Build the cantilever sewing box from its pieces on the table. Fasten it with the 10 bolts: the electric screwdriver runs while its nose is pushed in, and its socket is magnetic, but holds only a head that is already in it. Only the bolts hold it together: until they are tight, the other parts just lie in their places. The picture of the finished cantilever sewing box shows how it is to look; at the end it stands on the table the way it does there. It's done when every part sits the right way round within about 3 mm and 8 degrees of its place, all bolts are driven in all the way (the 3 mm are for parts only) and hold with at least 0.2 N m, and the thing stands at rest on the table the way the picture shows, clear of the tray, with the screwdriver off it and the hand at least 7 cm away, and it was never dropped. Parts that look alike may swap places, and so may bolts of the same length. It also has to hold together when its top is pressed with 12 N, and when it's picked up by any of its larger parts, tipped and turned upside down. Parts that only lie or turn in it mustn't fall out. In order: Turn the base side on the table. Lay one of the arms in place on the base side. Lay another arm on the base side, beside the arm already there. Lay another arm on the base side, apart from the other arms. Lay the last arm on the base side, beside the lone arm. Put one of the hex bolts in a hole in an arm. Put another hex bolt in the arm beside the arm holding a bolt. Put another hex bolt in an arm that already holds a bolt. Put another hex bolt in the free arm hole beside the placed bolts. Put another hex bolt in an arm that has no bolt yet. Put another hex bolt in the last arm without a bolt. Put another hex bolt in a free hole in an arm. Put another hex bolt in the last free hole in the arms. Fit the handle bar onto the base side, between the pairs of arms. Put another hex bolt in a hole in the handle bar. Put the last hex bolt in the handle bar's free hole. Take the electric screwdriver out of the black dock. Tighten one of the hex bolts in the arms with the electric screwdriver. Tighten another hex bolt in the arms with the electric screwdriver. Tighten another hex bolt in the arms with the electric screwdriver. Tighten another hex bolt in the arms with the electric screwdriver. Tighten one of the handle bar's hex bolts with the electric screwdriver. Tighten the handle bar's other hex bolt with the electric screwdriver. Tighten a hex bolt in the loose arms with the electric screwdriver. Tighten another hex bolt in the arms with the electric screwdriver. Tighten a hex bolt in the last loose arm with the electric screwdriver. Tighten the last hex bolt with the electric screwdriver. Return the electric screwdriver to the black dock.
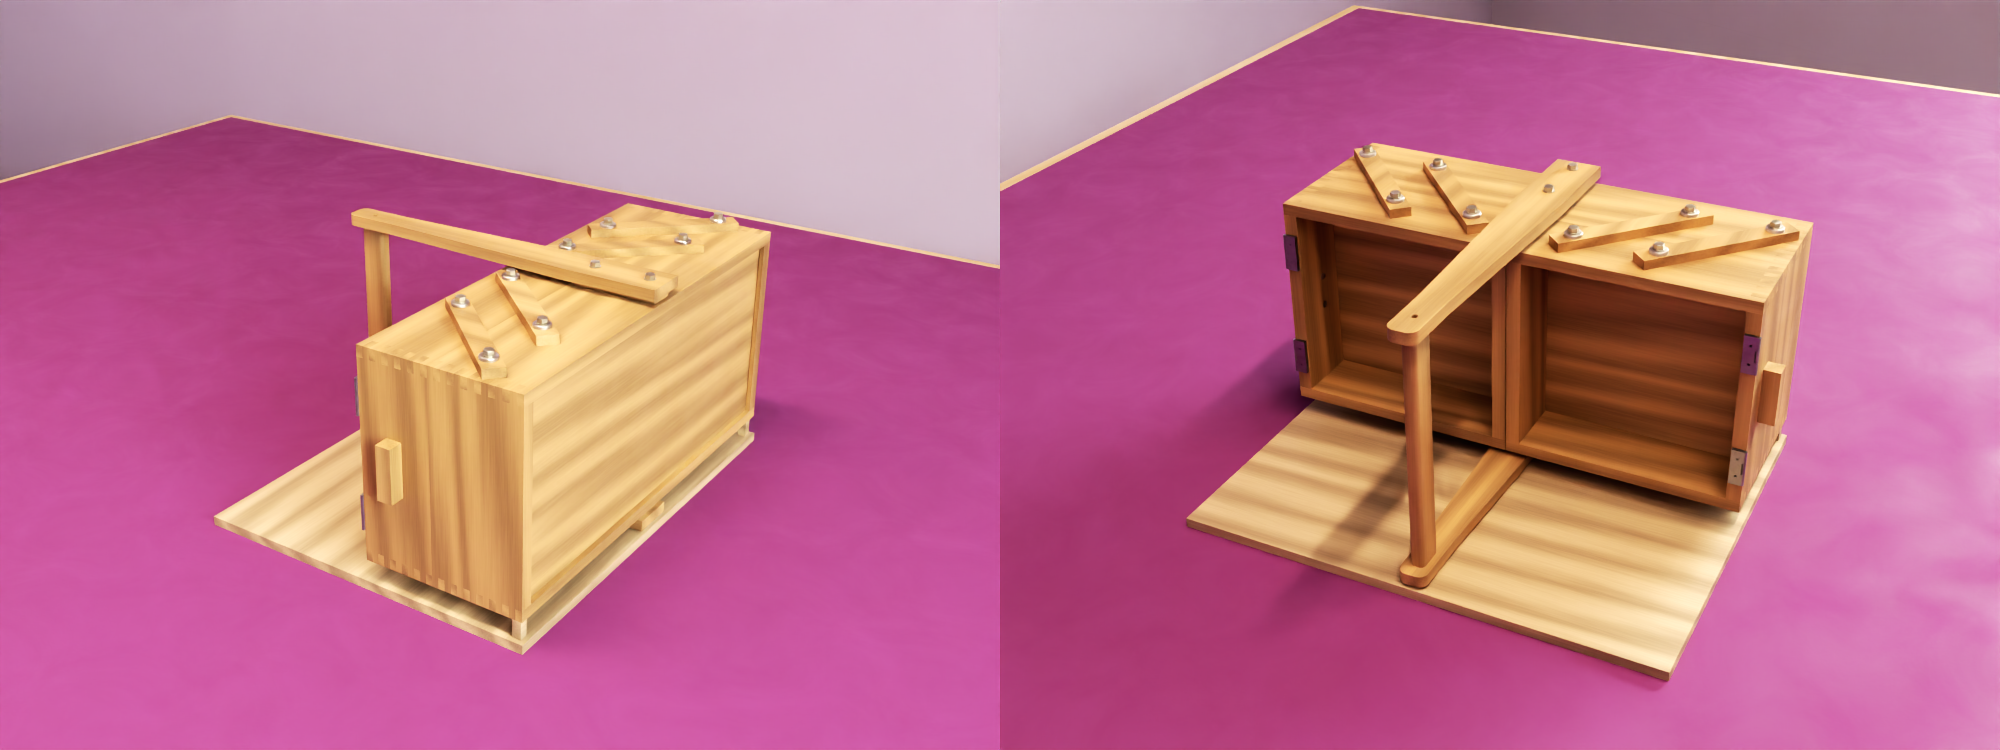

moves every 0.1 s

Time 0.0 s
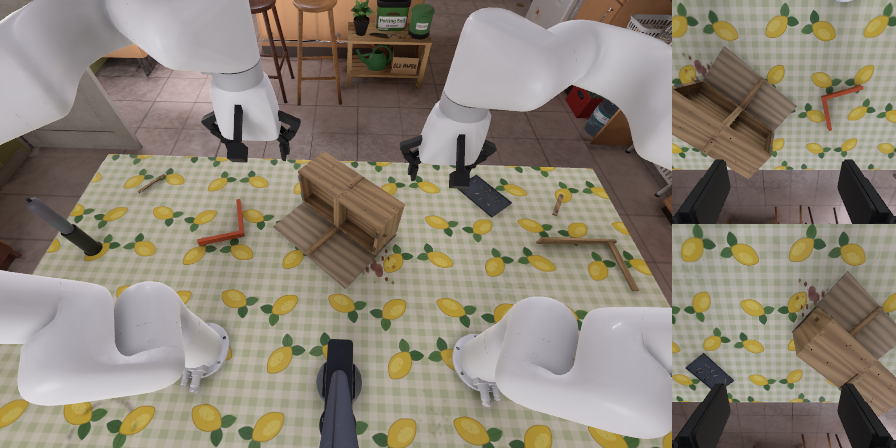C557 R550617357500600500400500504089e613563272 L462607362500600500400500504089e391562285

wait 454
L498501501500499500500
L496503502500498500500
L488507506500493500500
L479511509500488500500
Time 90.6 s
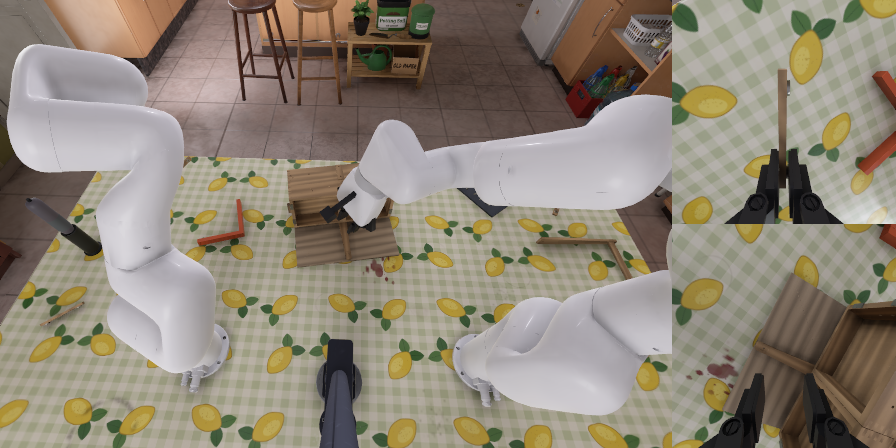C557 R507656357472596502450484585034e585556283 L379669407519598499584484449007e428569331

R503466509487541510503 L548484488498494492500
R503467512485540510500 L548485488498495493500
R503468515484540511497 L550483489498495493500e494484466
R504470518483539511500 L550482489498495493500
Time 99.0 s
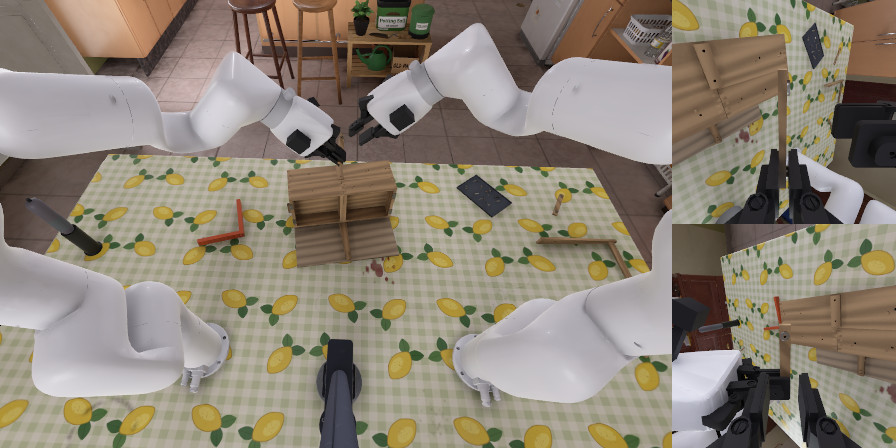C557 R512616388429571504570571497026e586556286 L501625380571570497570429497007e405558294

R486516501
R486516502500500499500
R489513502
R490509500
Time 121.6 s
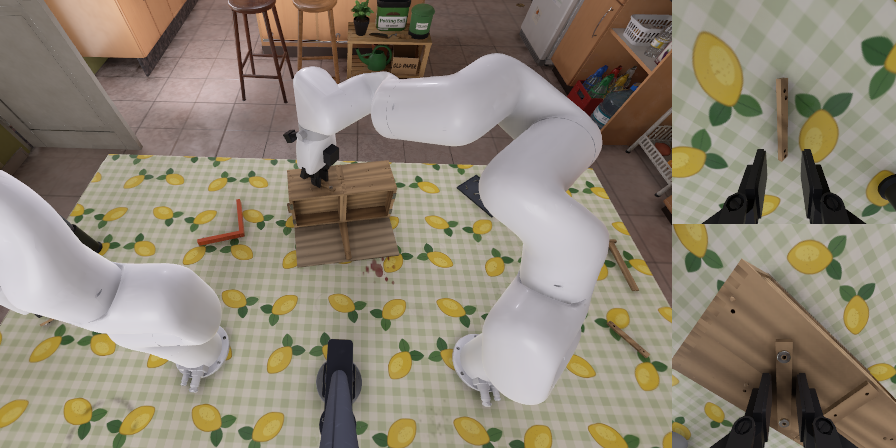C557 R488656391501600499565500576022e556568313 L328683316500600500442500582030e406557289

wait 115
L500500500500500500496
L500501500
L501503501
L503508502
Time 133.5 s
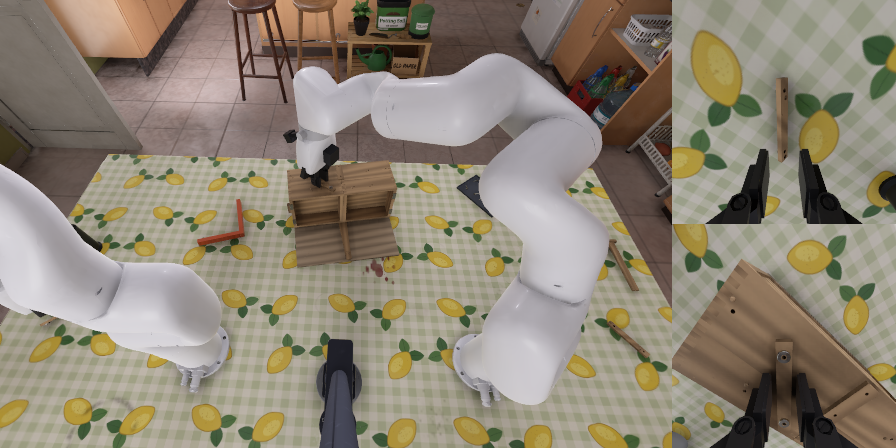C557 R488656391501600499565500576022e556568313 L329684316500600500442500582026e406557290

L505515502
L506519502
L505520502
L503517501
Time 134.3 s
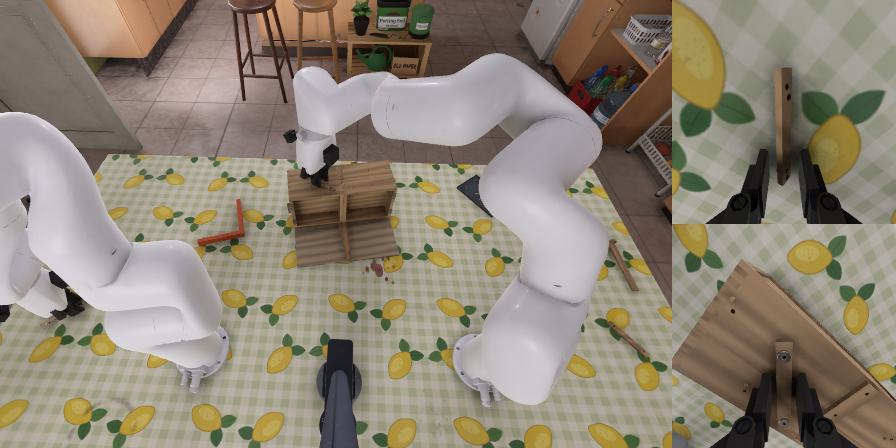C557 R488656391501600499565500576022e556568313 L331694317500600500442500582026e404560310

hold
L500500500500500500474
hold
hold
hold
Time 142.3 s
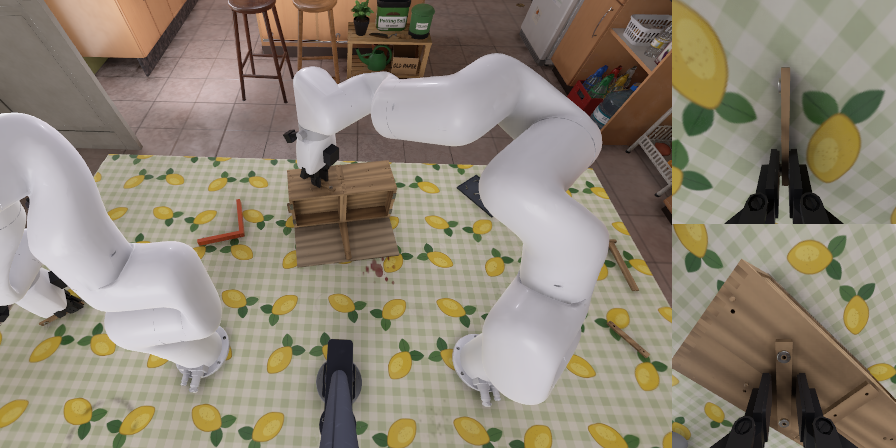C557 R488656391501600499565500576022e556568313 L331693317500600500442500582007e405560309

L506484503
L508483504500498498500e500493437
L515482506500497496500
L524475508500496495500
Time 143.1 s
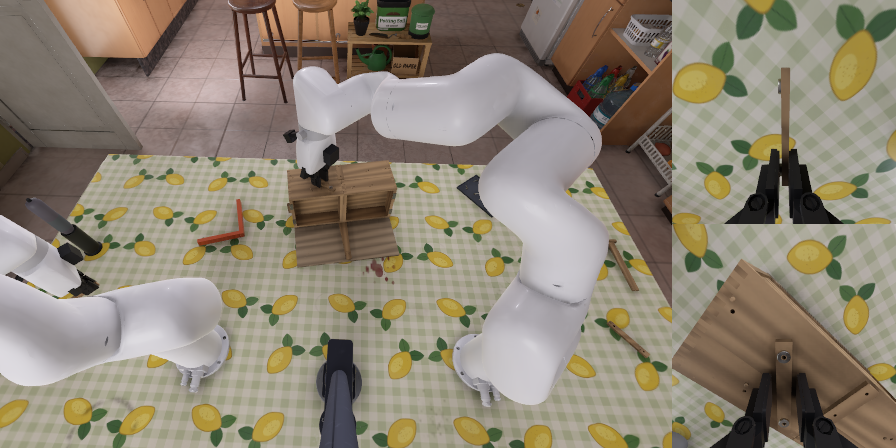C557 R488656391501600499565500576022e556568313 L351676324509600500433506574007e414561264

L549482520498493493500
L550483519499493492500
L550483518498493492500e506511480
L550483519498493492500
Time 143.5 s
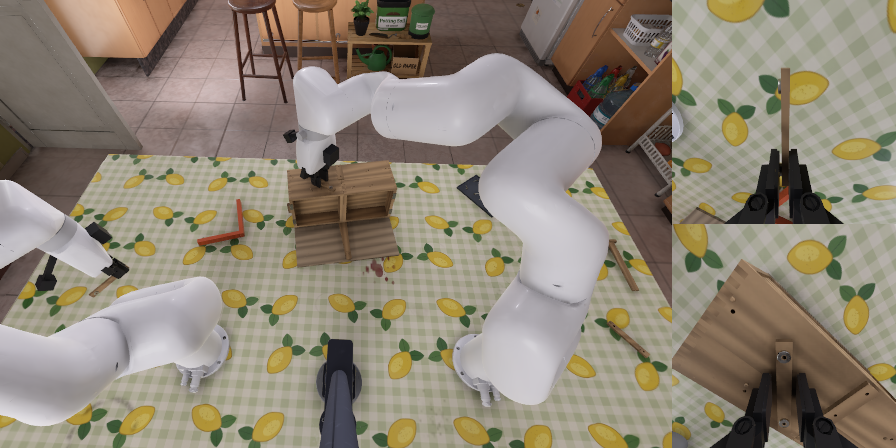C557 R488656391501600499565500576022e556568313 L371669332518598499426514566007e419566254

L551483520498493492500
L552483518498493492500
L551483516498493492500e497508488
L551484516498493492500
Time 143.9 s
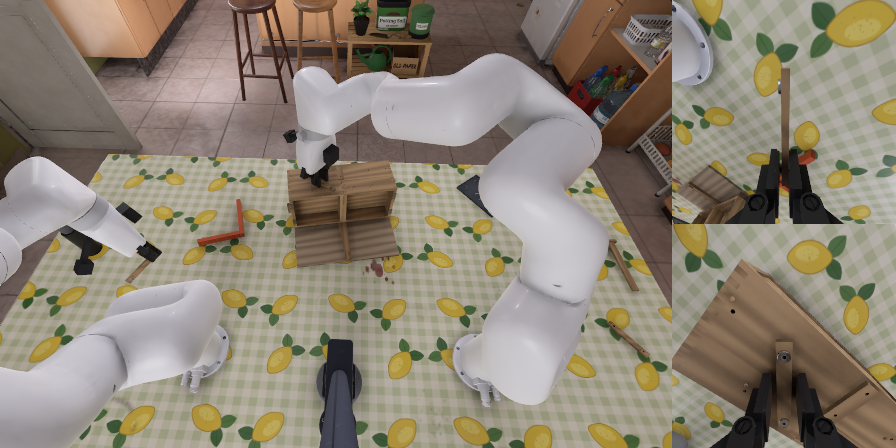C557 R488656391501600499565500576022e556568313 L391662339527596499421522558007e419570248

L549485516497494492500
L549483517497494492500
L548481518498493492500
L549481520498493492500e488497505
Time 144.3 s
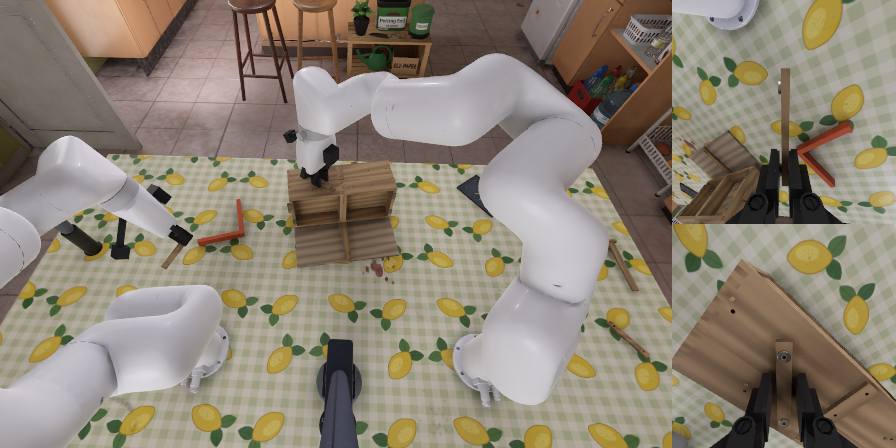C557 R488656391501600499565500576022e556568313 L411655346536593499419532549007e416570247

L549483520497494492500
L548483520497494492500
R500499500 L550482520497493493500
R500496500 L550483520496493493500
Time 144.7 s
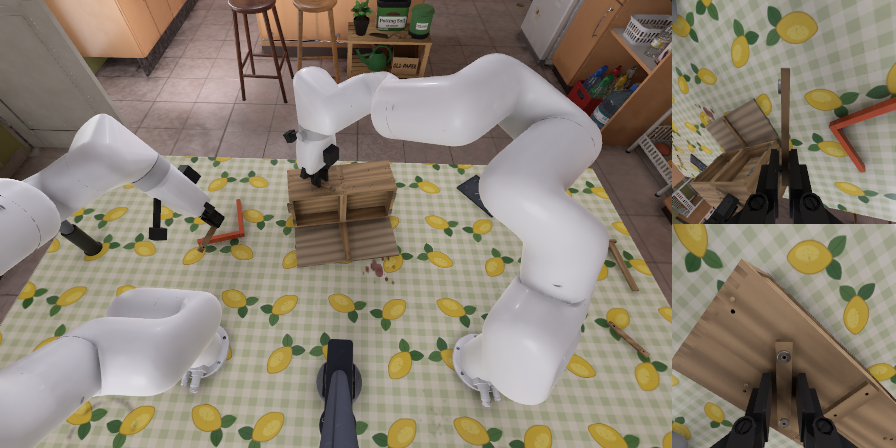C557 R488656391501600499565500576022e556568313 L428649353543590498418540540007e412568251

R501490499500501501500 L551483521496494492500e491489520
R504481498500504504500 L552483519496494492500
R509473494500509508510 L552482519497494492500
R513465490499515513500 L551483520497494493500
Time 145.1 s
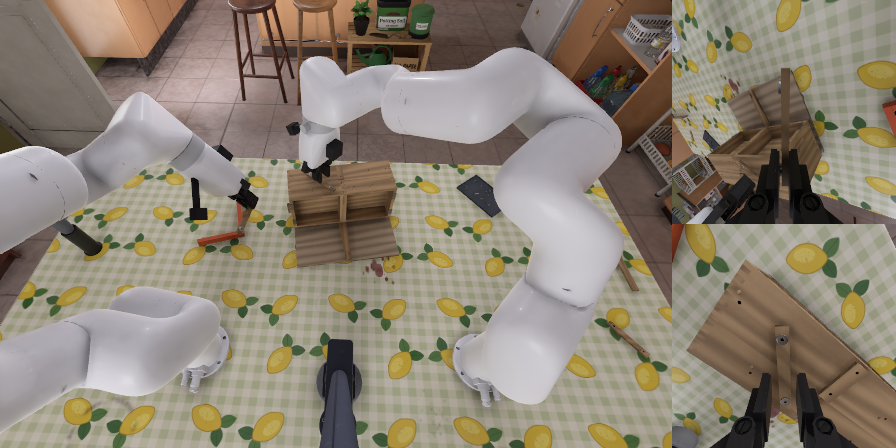C557 R490649390495600500569504572022e560565310 L451641362552585497419551529007e410563260

R515462485497520518500 L549484521496494493500
R519464483496523521500 L549484520496494493500
R522467480494525522500 L549484519496494492500
R523469479492524522500 L550485517496494492500
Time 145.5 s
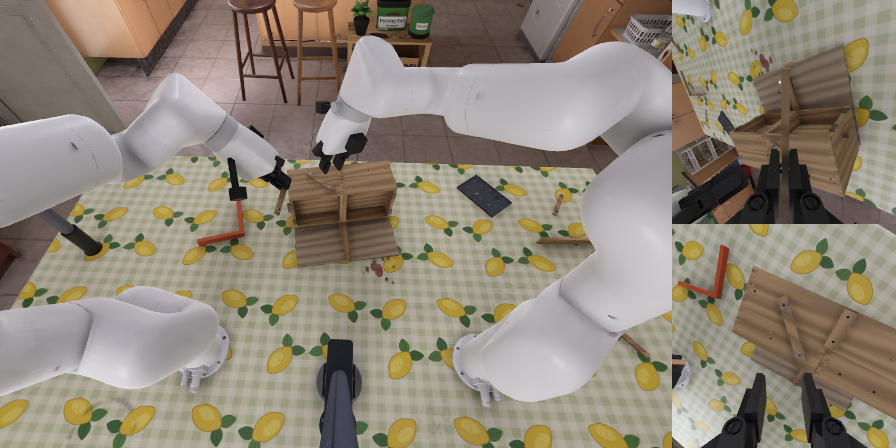C557 R497634382468595501584528547032e575558295 L471634370560580497422559519007e412559270

R525468479490523523500 L551484517495494493500
R525469479488522523500e538499462 L550483518495494493500
R524470480487520521500 L548484519496495493500
R520476483488516518500 L541487517496496494500
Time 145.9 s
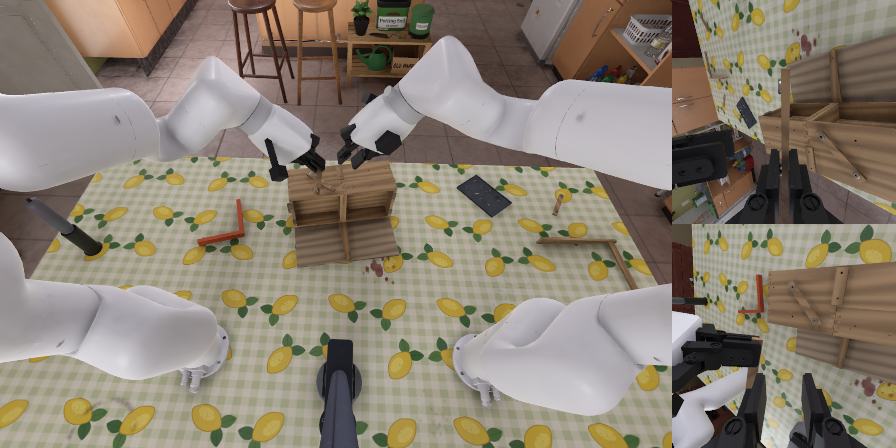C557 R507621374440580502579560513032e591557278 L491627377567574497426567508007e415557281

R515482486490511514500 L532491512497497495500
R510489493494506508500 L519495506
R505495496497502504500 L509499502500499498500
L503500501500499499500
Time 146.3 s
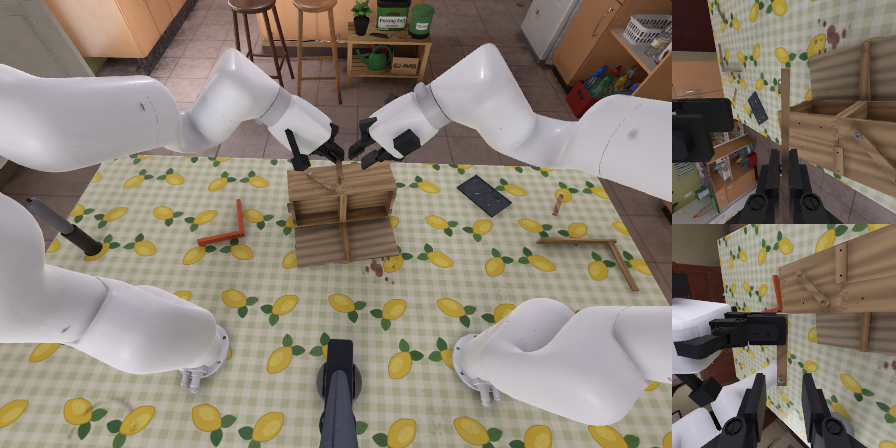C557 R512616370429571502571571498032e597558271 L500624380570571497429570504007e418556286

hold
hold
hold
L500500500
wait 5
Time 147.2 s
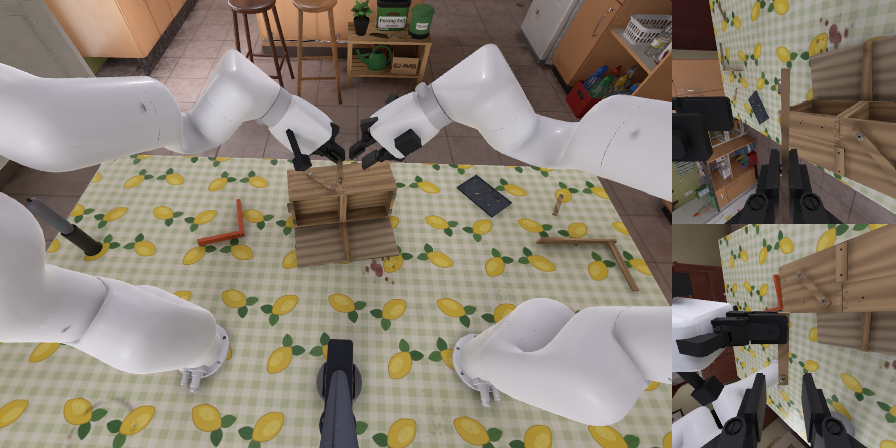C557 R512615370429571502570571498032e597558271 L500624380571571497429571503007e418556286

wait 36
R500500500500501500494
R499501500
R497502500500500500500
R492507501501498500504
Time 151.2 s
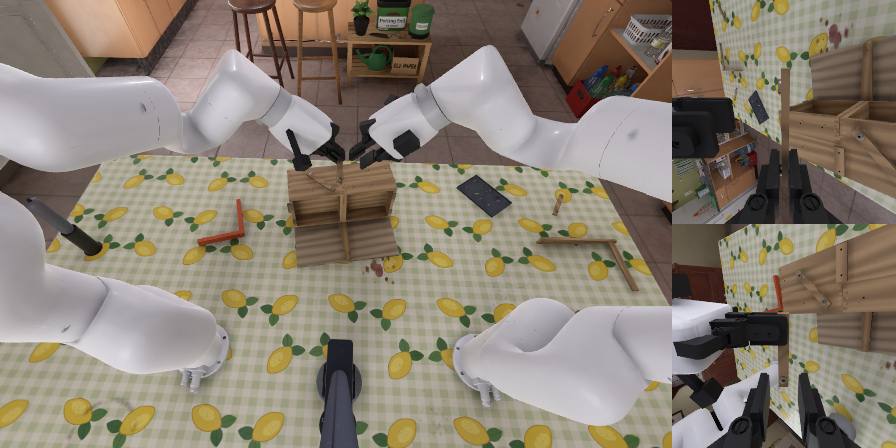C557 R512616370429571503570571497025e597558272 L500624380571571497429571503007e418556286

R487511502502498500500
R484515501503498500500
R484516501503499500500
R487514501502499500500
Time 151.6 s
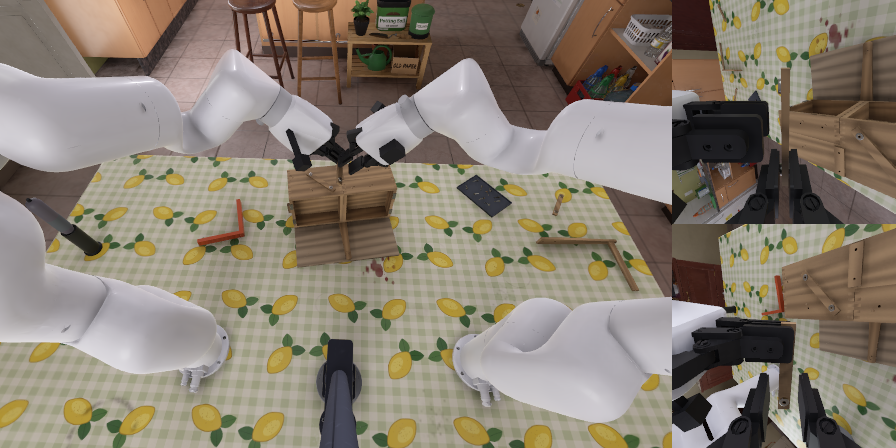C557 R505622371429571503571571502026e594557275 L500624380571571497429571503007e418556286

R490510499
R495504500
R497502499
R499501500
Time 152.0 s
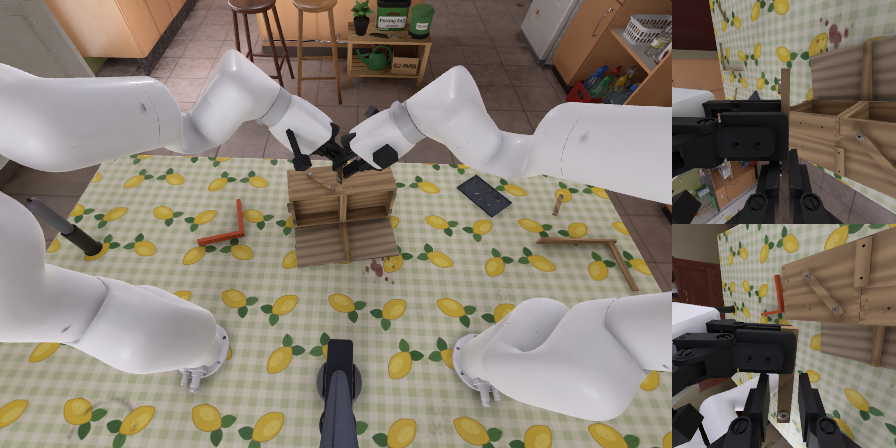C557 R503624370429570503570571503026e593557277 L500624380571571497429571503007e418556286

hold
hold
R500500500500500500481
hold
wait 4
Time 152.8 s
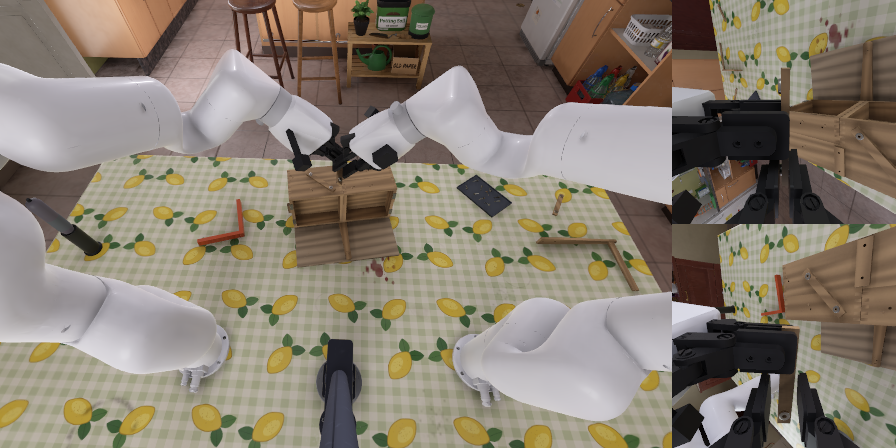C557 R503624370429570503570571503019e593557277 L500624380571571497429571503007e418556286

hold
hold
hold
hold
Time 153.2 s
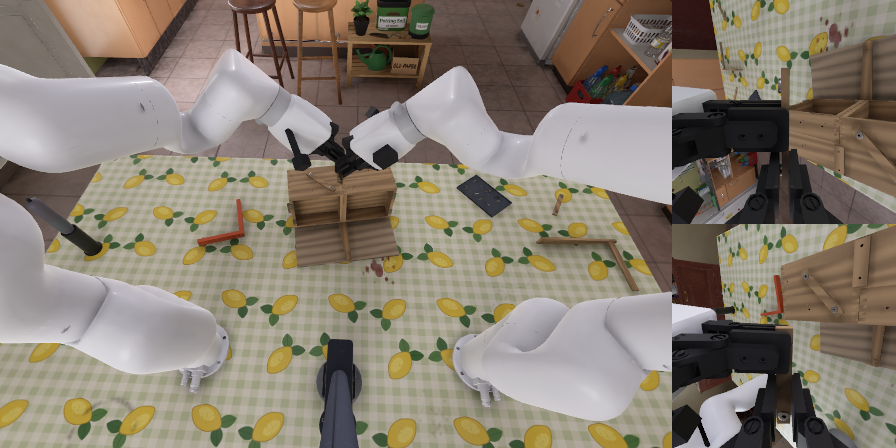C557 R503624370429571503571571502012e593557277 L500624380571571498429571503007e418556286

hold
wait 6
L501502500500500500518
hold
hold
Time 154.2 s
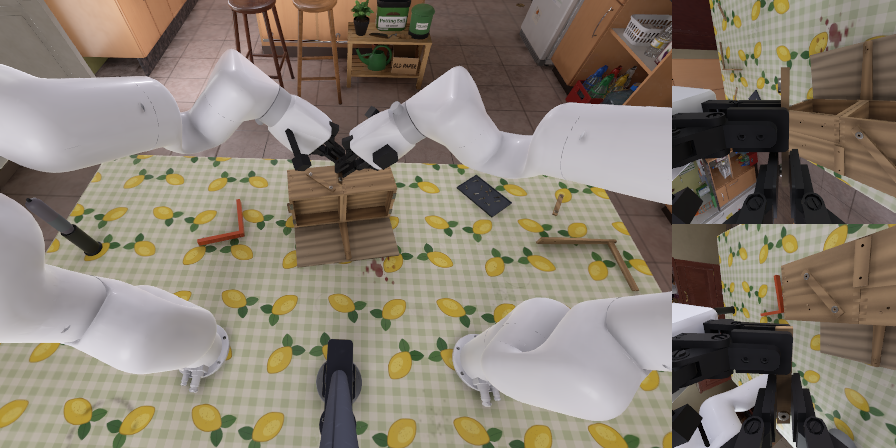C557 R503624370429571503571571502012e593557277 L500624380571571498429571503010e418556286

L501501499
hold
hold
hold
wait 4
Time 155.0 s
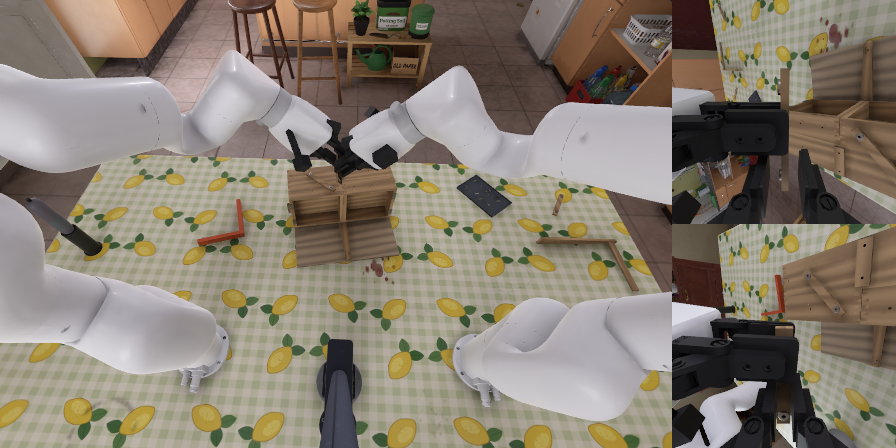C557 R503624370429570503570571503012e593557277 L500624380571571497429571503025e418556286

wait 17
R500501500 L498499500
R500504501 L496497500
R497510504502498497500 L488493501502502500500
R493516508504495494500 L480488501504505501500
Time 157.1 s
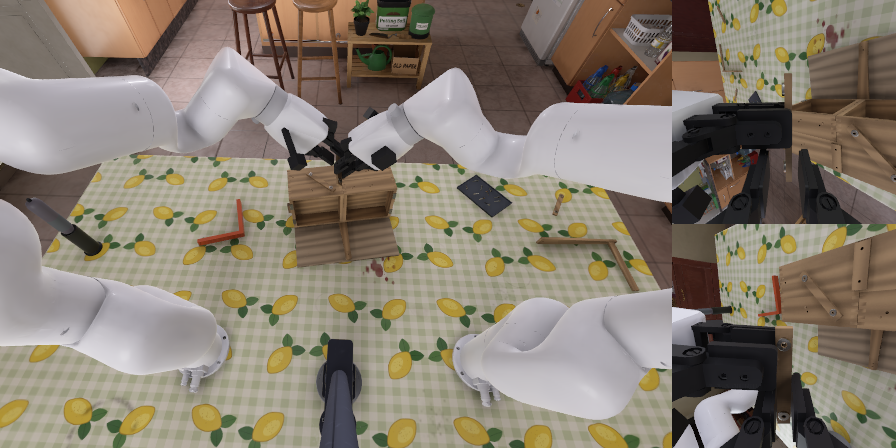C557 R502627371431572503572569505012e592557278 L497623380571571497429571506025e417556285

R485519511508490488500 L468486504509509501500
R481520514511486483500 L461488504513514502540
R476519516512482479500 L453494508516517502540
R476518517512480477500 L454500510517519502540
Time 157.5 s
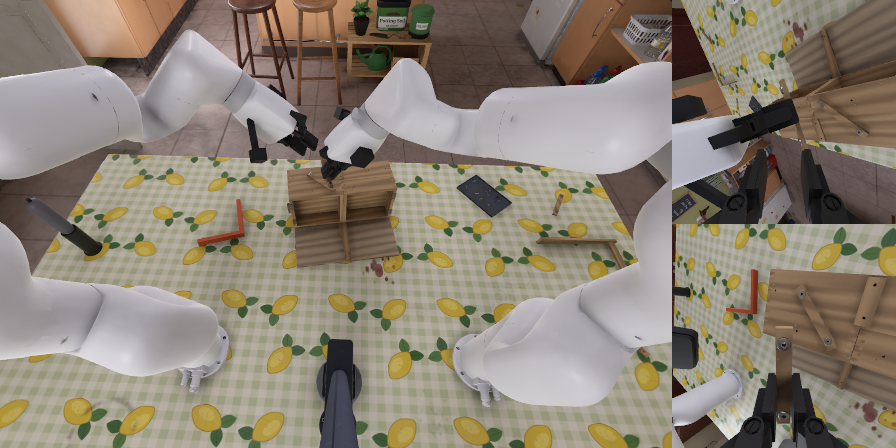C557 R494635378450587502583547531012e581556288 L480619382568573497432565534035e415557281

R475516517510478477500 L452508511518520502540
R474516516508477477500 L453511508518521503536
R474519516507476477500 L452515508518521503500
R474521513505476477500 L454516509518521503500
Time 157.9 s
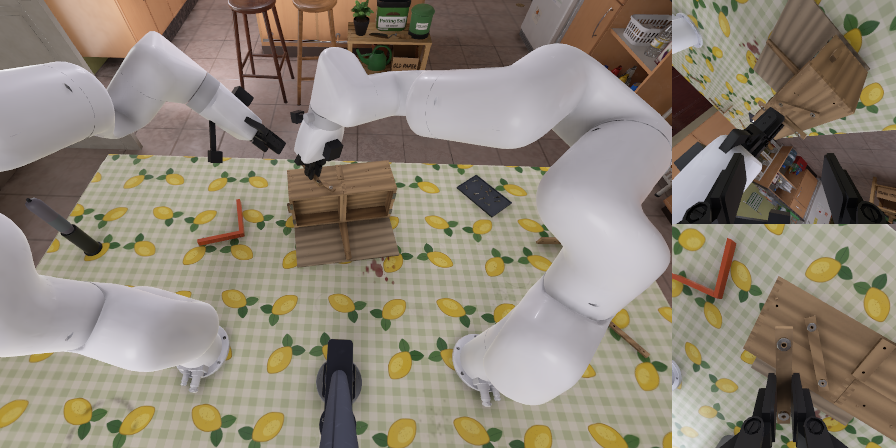C557 R485641384477597500579519559012e566561303 L463623386565576498443551564066e414557283

R480521511503480481500 L454517509517521503500
R487520509501485486500 L454515510517521503500
R493516505501491492500 L455514510517521503500
R496509501500496496500 L455512512517522503500
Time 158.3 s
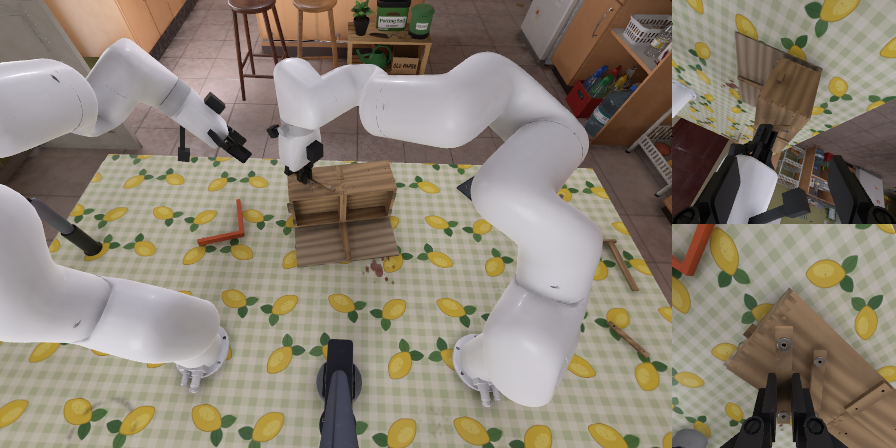C557 R479650387498600500565501576012e553569312 L444629390562579498465530589075e414556288

R499503500 L454512512517522502500
L457514510516521502500
R501501500500500500500 L460513508514519502500
L467509507512517502500
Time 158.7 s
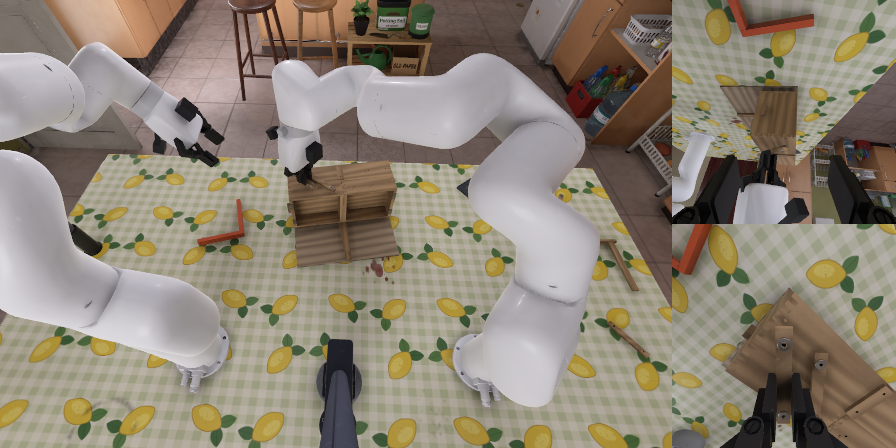C557 R478650387499600500565500576012e553570313 L424635395558581498496505600075e414557296

L480506504507511502500
L487504503504505501500
L496501502502502501500
hold
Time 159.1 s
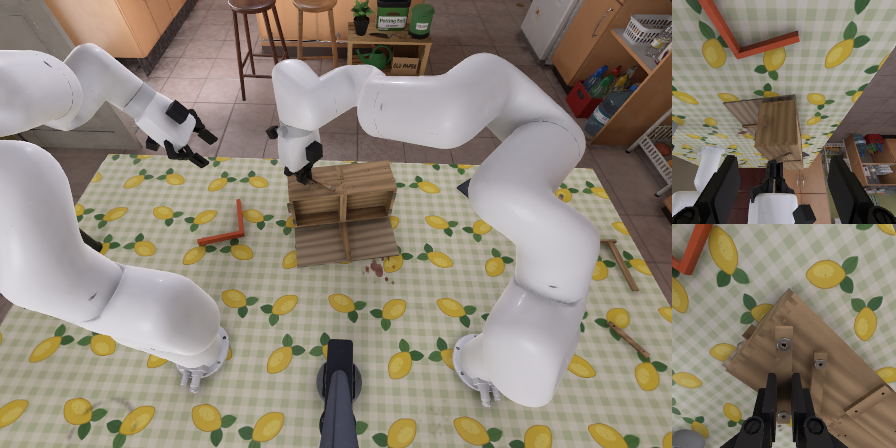C557 R478650387499600500565500576012e553570313 L419636396557582498504500600075e414557299

hold
hold
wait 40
R500502500
R499504500
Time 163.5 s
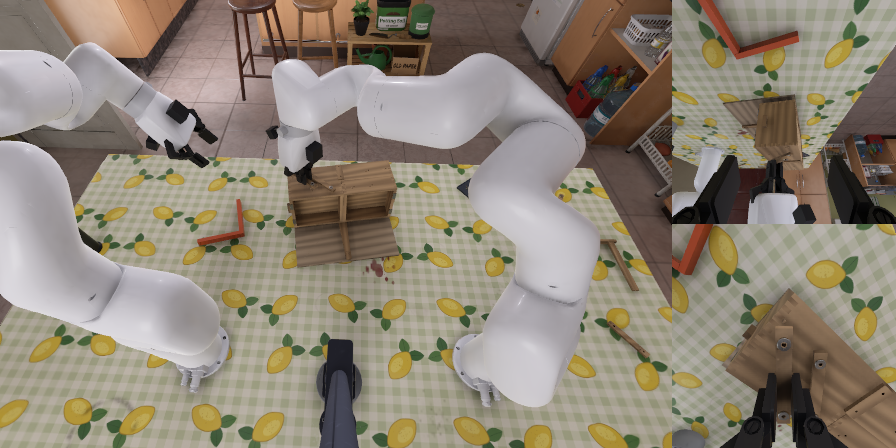C557 R478650388499600500565500576012e553570313 L419636396557582498504500600075e414557299

R499508500
R499510500500499499500
R499510501
R499507501
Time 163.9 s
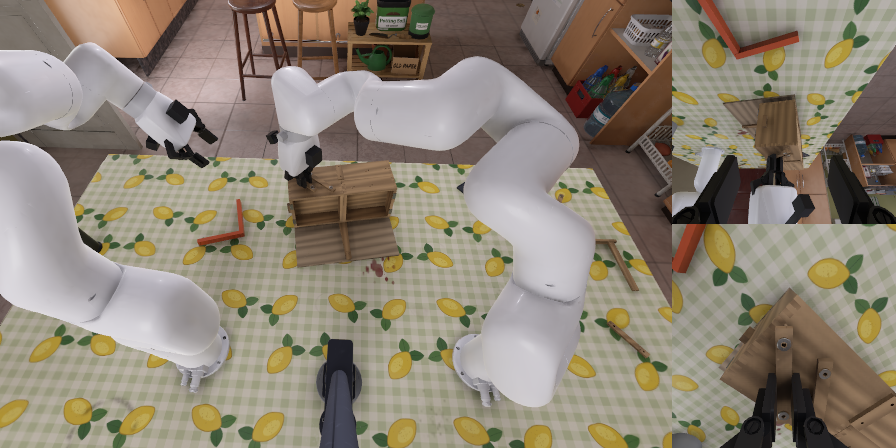C557 R478654388500600500564500577012e552571314 L419636396557582498504500600075e414557299

R500504501
hold
R500502499
hold
